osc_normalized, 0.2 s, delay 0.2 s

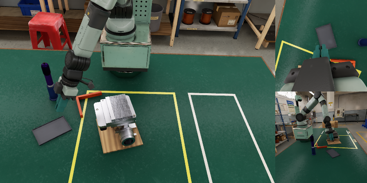R 450 -260 144, 27 -39 -88, -87 -49 -5, 9. Camera 1090 14 869, -72 4 -70, 1 100 5

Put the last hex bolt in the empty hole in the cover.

[-0.030, 0.101, 0.178, 0.224, -0.012, -0.088, 0.83]
